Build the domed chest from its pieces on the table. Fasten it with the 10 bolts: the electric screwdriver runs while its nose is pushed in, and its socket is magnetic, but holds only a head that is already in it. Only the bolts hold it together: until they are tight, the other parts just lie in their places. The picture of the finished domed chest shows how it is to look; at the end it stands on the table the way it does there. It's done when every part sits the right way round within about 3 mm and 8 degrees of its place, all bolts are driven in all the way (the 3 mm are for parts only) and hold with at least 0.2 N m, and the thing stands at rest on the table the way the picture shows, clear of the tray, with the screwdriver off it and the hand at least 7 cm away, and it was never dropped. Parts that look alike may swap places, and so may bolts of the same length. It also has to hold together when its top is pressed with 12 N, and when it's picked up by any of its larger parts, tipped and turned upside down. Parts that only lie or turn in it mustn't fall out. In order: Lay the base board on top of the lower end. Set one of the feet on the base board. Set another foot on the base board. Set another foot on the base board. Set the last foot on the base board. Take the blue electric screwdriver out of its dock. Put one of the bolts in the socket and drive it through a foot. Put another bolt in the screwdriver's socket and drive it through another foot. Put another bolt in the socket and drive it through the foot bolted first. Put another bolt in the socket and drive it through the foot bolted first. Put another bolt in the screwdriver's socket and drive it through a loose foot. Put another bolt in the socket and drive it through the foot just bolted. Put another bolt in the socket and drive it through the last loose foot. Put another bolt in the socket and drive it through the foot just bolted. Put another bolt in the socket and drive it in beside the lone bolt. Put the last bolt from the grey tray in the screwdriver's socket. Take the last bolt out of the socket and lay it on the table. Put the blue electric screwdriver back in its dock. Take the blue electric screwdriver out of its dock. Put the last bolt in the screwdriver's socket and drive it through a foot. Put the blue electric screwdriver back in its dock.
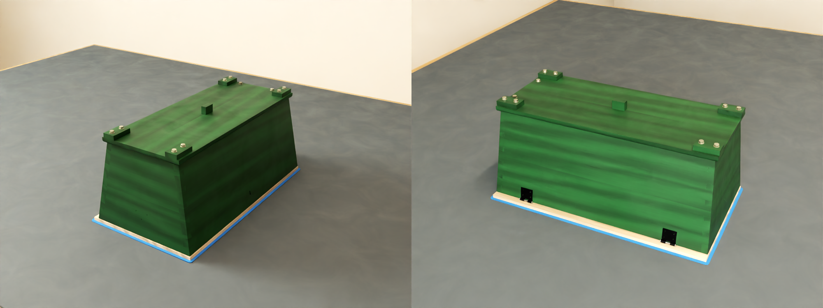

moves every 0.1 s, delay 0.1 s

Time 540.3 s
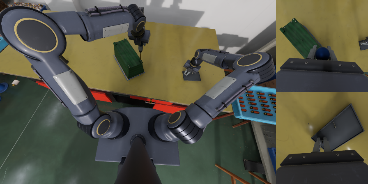C567 R604677372500600500578500437010e606572308 L503607383514587547595500470036e439536303

hold
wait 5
L498499498
hold
L499501499
L499504499
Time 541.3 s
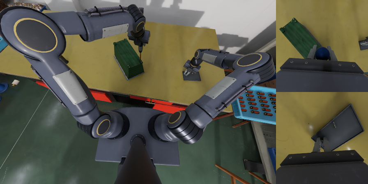C567 R604677372500600500578500437010e606572308 L503608383515587547595500470036e439536303

L499505499
L499505498
L499507498
hold
hold
